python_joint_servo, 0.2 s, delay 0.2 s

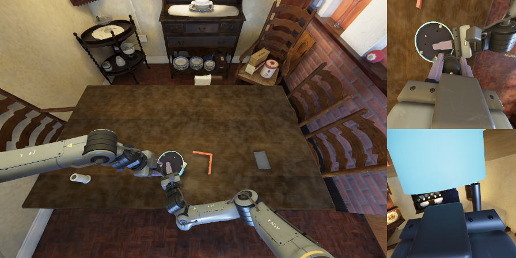R joints 29 -1 -113 77 74 -46 -149, 390 145 111, 89 29 -34, -31 95 0, 0. L joints 94 57 -110 131 -58 -2 70, 343 164 246, -2 -33 -94, -100 1 2, 36. Torso joints 747. Base. Head 0 62. Camera 225 0 861, 47 0 -88, 0 -100 0
right.servo_j([0.512, -0.011, -1.972, 1.341, 1.293, -0.796, -2.594])
right.gripper.move(0.000)
left.servo_j([1.633, 0.993, -1.923, 2.281, -1.005, -0.037, 1.223])
left.gripper.move(0.036)
torso.move(0.747)
base.move(0.000, 0.000, 0.000)
head.move(0.000, 1.081)

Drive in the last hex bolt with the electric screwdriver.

right.servo_j([0.510, -0.006, -1.969, 1.344, 1.282, -0.808, -2.592])
left.servo_j([1.624, 0.997, -1.929, 2.286, -0.992, -0.065, 1.213])
left.gripper.move(0.027)
torso.move(0.746)
